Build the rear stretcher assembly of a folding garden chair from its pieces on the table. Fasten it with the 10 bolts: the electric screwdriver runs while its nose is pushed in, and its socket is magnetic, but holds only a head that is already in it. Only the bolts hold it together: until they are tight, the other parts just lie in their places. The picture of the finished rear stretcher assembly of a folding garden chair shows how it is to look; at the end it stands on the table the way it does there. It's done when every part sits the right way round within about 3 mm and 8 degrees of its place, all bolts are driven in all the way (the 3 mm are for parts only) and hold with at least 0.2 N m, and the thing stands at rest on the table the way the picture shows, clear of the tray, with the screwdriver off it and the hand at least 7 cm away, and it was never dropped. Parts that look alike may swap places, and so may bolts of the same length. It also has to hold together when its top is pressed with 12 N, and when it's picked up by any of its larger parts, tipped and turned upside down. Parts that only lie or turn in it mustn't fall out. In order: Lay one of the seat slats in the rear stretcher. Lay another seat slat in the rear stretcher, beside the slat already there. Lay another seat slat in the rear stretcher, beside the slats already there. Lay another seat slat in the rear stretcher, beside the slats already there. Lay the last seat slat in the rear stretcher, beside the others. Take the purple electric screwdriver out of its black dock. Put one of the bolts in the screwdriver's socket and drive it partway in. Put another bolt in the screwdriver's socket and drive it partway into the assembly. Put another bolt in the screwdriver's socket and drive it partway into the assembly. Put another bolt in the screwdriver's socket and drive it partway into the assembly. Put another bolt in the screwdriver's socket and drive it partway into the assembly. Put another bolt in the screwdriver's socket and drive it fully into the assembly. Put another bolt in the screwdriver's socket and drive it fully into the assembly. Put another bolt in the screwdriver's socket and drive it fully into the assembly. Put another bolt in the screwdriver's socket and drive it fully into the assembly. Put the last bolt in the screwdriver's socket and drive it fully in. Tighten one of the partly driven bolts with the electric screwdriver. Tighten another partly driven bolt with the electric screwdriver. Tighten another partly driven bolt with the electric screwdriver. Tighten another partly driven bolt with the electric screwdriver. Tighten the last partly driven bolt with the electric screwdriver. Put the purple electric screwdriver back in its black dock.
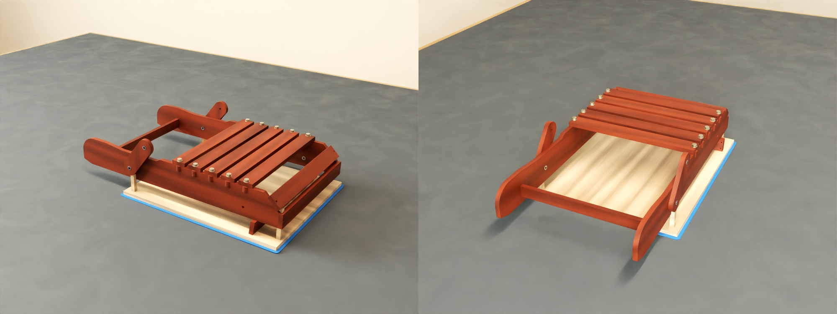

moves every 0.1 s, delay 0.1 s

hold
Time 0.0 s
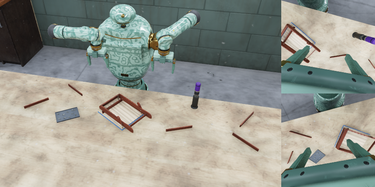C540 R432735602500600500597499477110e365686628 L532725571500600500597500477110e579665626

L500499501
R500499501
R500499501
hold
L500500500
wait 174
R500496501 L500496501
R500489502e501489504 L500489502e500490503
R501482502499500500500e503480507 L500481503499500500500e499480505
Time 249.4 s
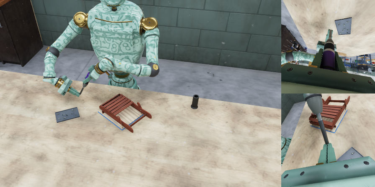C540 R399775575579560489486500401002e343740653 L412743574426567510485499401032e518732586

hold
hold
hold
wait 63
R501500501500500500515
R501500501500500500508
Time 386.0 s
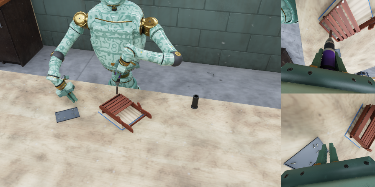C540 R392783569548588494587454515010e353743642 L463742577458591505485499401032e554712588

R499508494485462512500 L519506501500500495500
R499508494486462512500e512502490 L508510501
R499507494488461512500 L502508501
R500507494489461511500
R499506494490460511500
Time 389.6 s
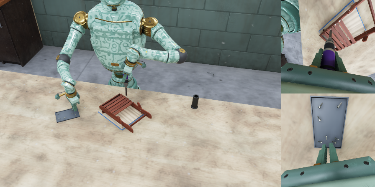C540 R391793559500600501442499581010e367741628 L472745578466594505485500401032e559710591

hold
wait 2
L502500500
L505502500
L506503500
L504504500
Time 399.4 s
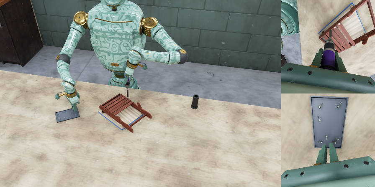C540 R391793559500600501442499581010e367741628 L474748577466594504485499401032e561713593

L498500501
L499500500
L500500499
hold
L501500500
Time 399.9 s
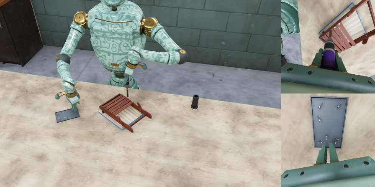C540 R391793559500600501442499581010e367741628 L474748577466594505485500401032e561713593

hold
L500501501
hold
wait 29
L501499501
L501498501
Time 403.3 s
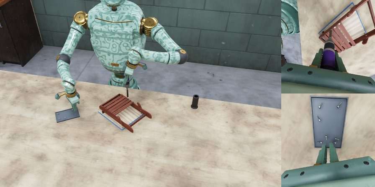C540 R391793559500600501442499581010e367741628 L474748577466594505485500401032e561713593

L500497500
L498497500
L499500501
L500501501
L500500501
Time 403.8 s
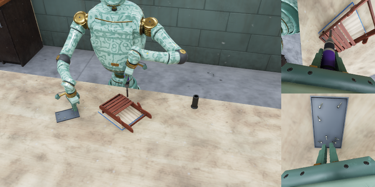C540 R391793559500600501442499581010e367741628 L474748577466594505485500401032e561713593

L500500502
L499500501
hold
L499500500
L499500499
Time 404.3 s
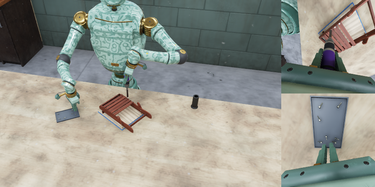C540 R391793559500600501442499581010e367741628 L474748578467594504485499401032e560713592

L500500499
L501500499
L501500500
L501500501
L500501501
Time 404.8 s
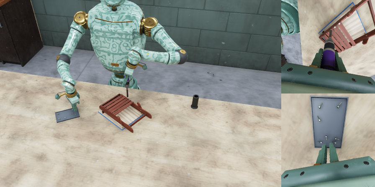C540 R391793559500600501442499581010e367741628 L474748577466594505485500401032e561713593

L500502501
hold
hold
L500501500
hold
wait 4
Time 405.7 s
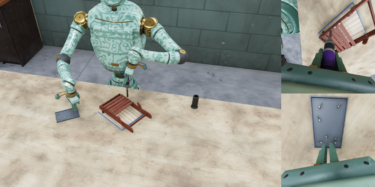C540 R391793559500600501442499581010e367741628 L474749577466594505485500401032e561713593

hold
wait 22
L500499501
L501497501
L500498500
hold
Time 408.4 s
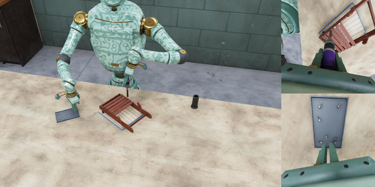C540 R391794559500600501442499581010e367741628 L474748577466594505485500401032e561713593

L500499500
L501500500
L500501501
L499500502
L499500501
hold
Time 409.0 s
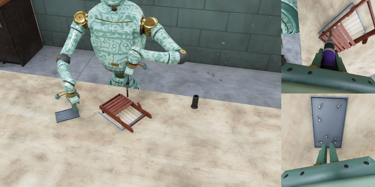C540 R391793559500600501442499581010e367741628 L474748577466594504485499401032e561713593

L500500499
L501500500
hold
L501500501
L501500502
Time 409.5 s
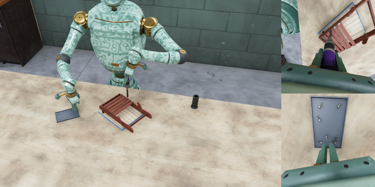C540 R391793559500600501442499581010e367741628 L474748577466594505485500401032e561713593

hold
L500501501
L499502500
hold
hold
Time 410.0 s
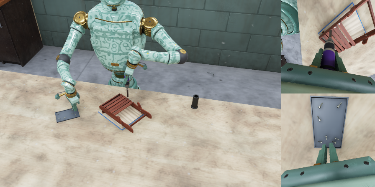C540 R391793559500600501442499581010e367741628 L474749577466594504485499401032e561713593

L500501500
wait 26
L500500500
L501498500
L501498500
L499498500
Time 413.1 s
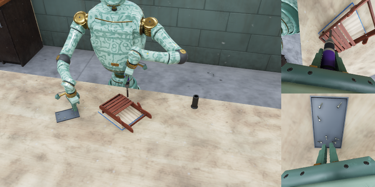C540 R391793559500600501442499581010e367741628 L474748577466594505485500401032e561713593

hold
L499500501
hold
L499500501
L499500500
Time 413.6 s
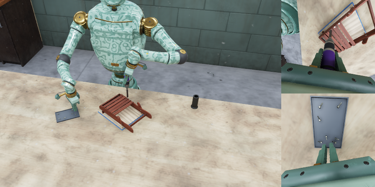C540 R391793559500600501442499581010e367741628 L474748577466594504485499401032e561713593

L500500499
L501500500
L502500501
hold
L501500502
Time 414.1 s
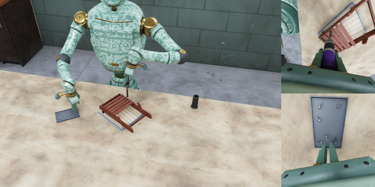C540 R391793559500600501442499581010e367741628 L474748577466594505485500401032e561713593

L500500502
L499500502
L499501501
L499502500
L500502500
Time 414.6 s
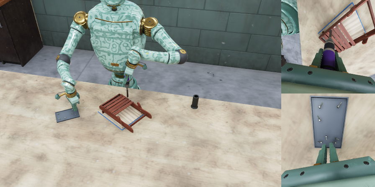C540 R391793559500600501442499581010e367741628 L474748577466594504485499401032e561713593

L500502500
hold
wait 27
L500500501
L500499500
L500498500
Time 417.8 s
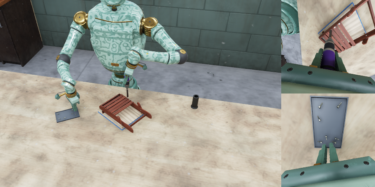C540 R391793559500600501442499581010e367741628 L474749577466594504485499401032e561713593

hold
hold
L500500502
L500500501
L499500500
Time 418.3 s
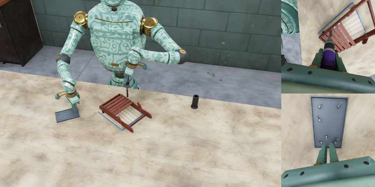C540 R391793559500600501442499581010e367741628 L474748577466594504485499401032e561713593

L499500499
L501500500
hold
L501500502
hold
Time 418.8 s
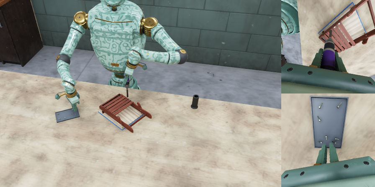C540 R391793559500600501442499581010e367741628 L474748577466594505485500401032e561713593

L500500502
L499500502
L498500501
hold
L500501500
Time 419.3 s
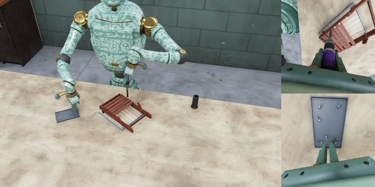C540 R391793559500600501442499581010e367741628 L474748578467594504485499401032e560713592

hold
hold
hold
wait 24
L501499500
L501497500
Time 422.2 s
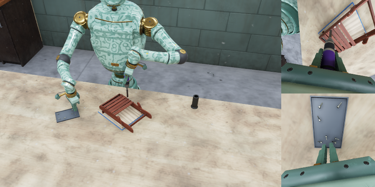C540 R391793559500600501442499581010e367741628 L474748577466594505485500401032e561713592

L500497500
hold
L499500501
L500501500
hold
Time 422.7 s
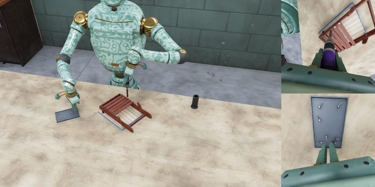C540 R391793559500600501442499581010e367741628 L474748577466594505485500401032e561712592

L501499500
L501499501
L501499502
L500499503
L499499502
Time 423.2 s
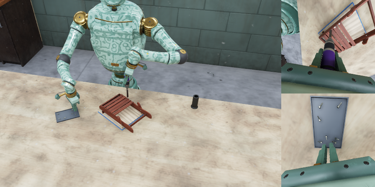C540 R391793559500600501442499581010e367741628 L474749577466594505485500401032e561713593

L498499501
L498499500
L499499499
L500499499
L501500500
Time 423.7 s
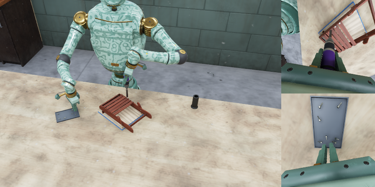C540 R391793559500600501442499581010e367741628 L473749577466594505485500401032e560713592

hold
L501500501
hold
hold
hold
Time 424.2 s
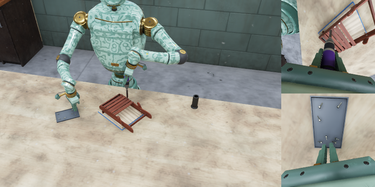C540 R391793559500600501442499581010e367741628 L473749577466594505485499401032e561713593

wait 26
L500498501
L500496501
hold
L501497501
hold
L500500501
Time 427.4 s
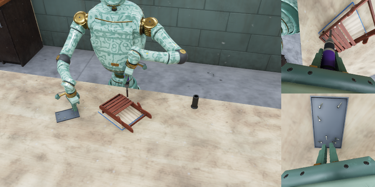C540 R391793559500600501442499581010e367741628 L474748577466594505485500401032e561712592

L500501501
L502500500
L502498500
L500498502
hold
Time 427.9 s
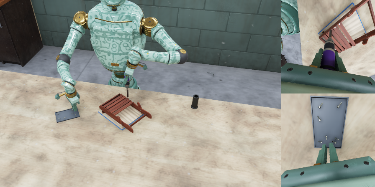C540 R391793559500600501442499581010e367741628 L474749577466594505485500401032e561713593

L498499501
L498499499
hold
L501499499
hold
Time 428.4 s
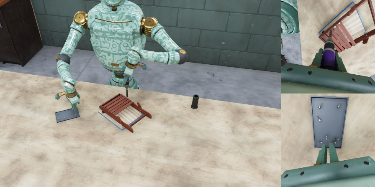C540 R391793559500600501442499581010e367741628 L473749577466594505485500401032e560713592

L501499500
L501500501
L500501502
hold
hold
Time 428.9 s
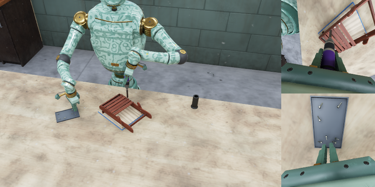C540 R391793559500600501442499581010e367741628 L474749577466594505485500401032e561713593

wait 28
L500499500
L500500500
L500501500
hold
L500500500
L501500500
L501500501
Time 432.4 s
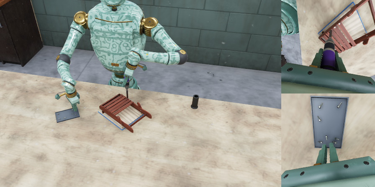C540 R391793559500600501442499581010e367741628 L473750577466594505485500401032e561713593

L501500502
L500500502
L498500502
L498500501
L499500499
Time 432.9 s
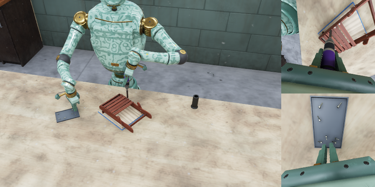C540 R391793559500600501442499581010e367741628 L473750578466594504485499401032e561713593

hold
L501500500
L501500501
hold
hold
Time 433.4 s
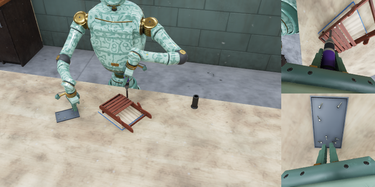C540 R391793559500600501442499581010e367741628 L473750577466594505485500401032e561714593

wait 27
L501502500
L501503500
L501505501
L500505501
L500504501
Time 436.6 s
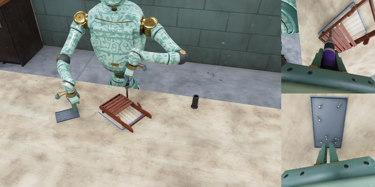C540 R391793559500600501442499581010e367741628 L473751577466594504485499401032e561714593

hold
hold
hold
hold
hold
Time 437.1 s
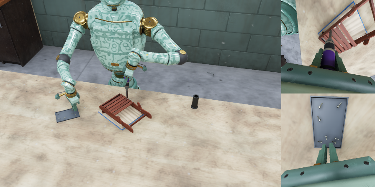C540 R391793559500600501442499581010e367741628 L473751577466594504485499401032e561714593

L500504500
hold
hold
hold
hold
